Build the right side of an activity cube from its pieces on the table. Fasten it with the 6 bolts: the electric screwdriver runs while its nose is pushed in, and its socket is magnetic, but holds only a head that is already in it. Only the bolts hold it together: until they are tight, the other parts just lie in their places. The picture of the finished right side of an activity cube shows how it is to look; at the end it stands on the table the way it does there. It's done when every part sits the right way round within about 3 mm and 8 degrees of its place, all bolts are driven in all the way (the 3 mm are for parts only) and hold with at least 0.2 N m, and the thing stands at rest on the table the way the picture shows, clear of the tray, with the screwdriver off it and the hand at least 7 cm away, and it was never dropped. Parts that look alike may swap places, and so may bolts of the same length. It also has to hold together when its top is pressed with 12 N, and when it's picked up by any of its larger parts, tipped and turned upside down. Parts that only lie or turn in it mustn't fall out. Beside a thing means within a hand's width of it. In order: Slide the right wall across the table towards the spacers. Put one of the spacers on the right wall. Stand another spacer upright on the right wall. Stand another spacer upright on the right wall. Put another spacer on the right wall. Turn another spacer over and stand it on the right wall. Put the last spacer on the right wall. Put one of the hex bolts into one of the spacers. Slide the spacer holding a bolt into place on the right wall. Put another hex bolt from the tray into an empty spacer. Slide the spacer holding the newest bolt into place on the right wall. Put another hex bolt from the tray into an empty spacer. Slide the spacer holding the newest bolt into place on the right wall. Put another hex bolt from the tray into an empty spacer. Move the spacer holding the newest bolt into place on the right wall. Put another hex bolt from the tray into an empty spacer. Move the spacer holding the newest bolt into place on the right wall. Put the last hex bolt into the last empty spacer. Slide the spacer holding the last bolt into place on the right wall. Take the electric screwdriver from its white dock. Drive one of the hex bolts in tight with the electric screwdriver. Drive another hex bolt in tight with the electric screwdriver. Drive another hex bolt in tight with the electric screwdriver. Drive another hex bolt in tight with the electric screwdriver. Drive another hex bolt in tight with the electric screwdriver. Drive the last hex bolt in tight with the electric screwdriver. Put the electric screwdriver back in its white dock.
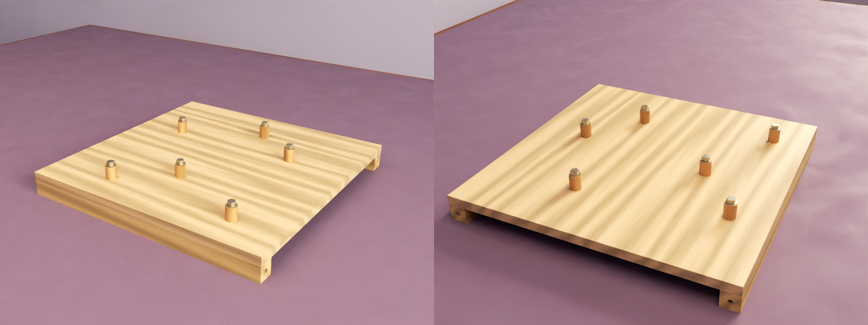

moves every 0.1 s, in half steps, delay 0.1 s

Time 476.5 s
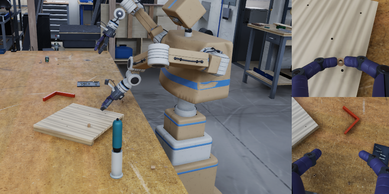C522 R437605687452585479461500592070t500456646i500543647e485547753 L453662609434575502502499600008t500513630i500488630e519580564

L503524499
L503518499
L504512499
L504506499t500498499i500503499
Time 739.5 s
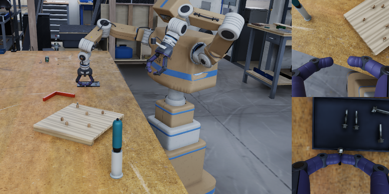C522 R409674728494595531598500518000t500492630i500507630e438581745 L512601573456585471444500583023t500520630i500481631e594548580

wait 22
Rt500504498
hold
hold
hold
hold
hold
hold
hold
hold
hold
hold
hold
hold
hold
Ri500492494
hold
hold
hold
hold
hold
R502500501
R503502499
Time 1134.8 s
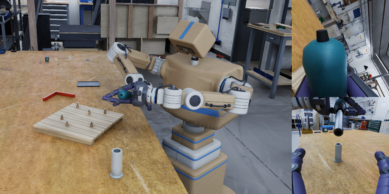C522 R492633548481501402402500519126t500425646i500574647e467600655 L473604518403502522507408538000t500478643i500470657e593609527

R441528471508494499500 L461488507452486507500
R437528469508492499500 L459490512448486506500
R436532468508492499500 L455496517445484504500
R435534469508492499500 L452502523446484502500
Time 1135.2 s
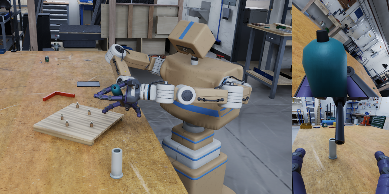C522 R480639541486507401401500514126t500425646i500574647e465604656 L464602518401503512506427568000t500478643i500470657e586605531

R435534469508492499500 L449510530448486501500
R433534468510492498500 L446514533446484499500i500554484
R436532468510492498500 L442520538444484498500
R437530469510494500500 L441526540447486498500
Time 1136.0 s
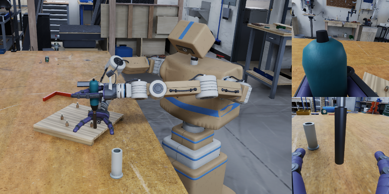C522 R453654527497520402400500503126t500425646i500574647e467619648 L440613530401505490490493599000t500478643i500470657e564606549

R494500498 L494504508491496498500i500555483
hold
hold
L506498502
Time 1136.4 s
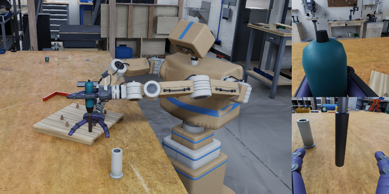C522 R452655526497521402400501503126t500425646i500574647e468620647 L437614531401505487487499599000t500478643i500470657e563607551

hold
hold
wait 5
B501501496
B503505485
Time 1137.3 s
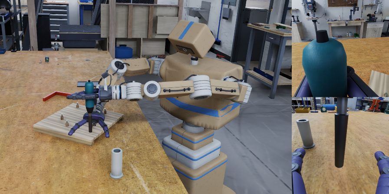C522 R452655526497521402400500503126t500425646i500574647e468620648 L437615532401505487487498599000t500478643i500470657e562607550

B505509470
B507513456
B510516444
B512518435
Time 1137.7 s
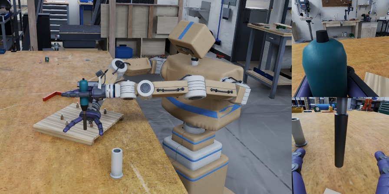C522 R441655535487521403401500513126t500425646i500574647e469620655 L427615542400505497497498600000t500478643i500470657e551607547

B513520428
B514521424
B513521426
B512520429
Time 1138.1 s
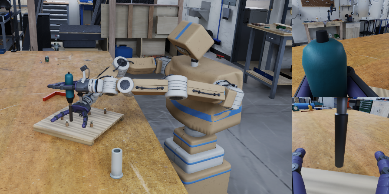C522 R420655556468521408406500533126t500425646i500574647e474620669 L409615566402505518518498598000t500478643i500470657e531607546

B511518437
B509514449
B507511461
B504507476
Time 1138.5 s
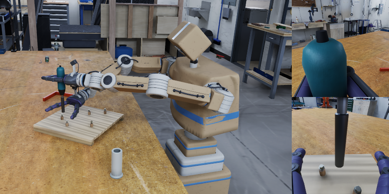C522 R408655577452521414413500549126t500425646i500574647e479620678 L398615588406505535534498594000t500478643i500470657e517607547

hold
hold
hold
hold
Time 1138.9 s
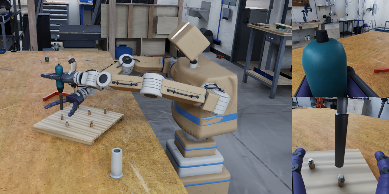C522 R406655581450520416414500551126t500425646i500574647e479620679 L396614592407505537537498593000t500478643i500470657e515607548

hold
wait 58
L506498503
L506502509498498502500
L506508513
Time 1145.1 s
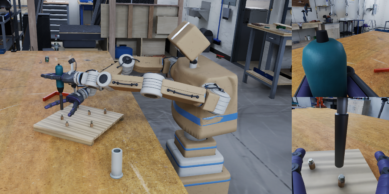C522 R406655581450521416414500551126t500425646i500574647e479620679 L396615593407505537537498593000t500478643i500470657e515607548

L504516511498498502500
L505518505
L506514501
L506508499
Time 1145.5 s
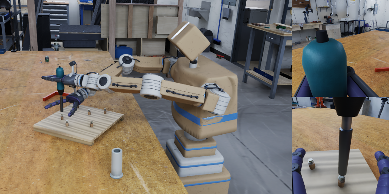C522 R406655581450521416414501551126t500425646i500574647e479620679 L396619594407504536536500593000t500478643i500470657e514609549

hold
L504498499
hold
hold
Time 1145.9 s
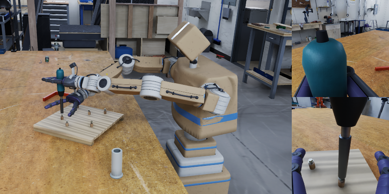C522 R406655581450521416414500551126t500425646i500574647e479620679 L396620594407504536536500593000t500478644i500470657e514610549

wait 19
Li500556483
hold
hold
hold
Li500556482
hold
hold
hold
hold
hold
hold
hold
hold
hold
L506498499
L507500497
L505500497
L504500499
L504500501
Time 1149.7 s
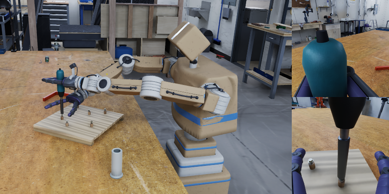C522 R406655581450521416414500551126t500425646i500574647e479620679 L396621594407504536536500593000t500478644i500470657e514610548

L506500499
L506498499
hold
hold
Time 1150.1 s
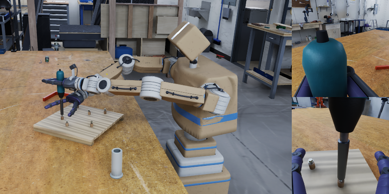C522 R406655581450521416414500551126t500425646i500574647e479620679 L396621594407504536536500593000t500478644i500470657e514610548

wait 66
Li499556482
Lt501465466i499556482
Li499556482
Lt501465466
Lt501465466i499556482
Lt501465466i499556482
Lt501465466i499556482
Li499556482
Li499556482
L504496501i499556482
Li499556482
Lt501465466i499556482
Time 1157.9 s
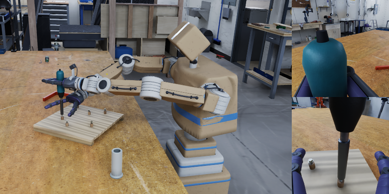C522 R406655581450521416414500551126t500425646i500574647e479620679 L396621594407504536536500593000t500478644i500471657e514610548

L506498499t501465466i499556482
Lt501465466i499556482
L504498499i499556482
L504498501i499556482
L506500501i499556482
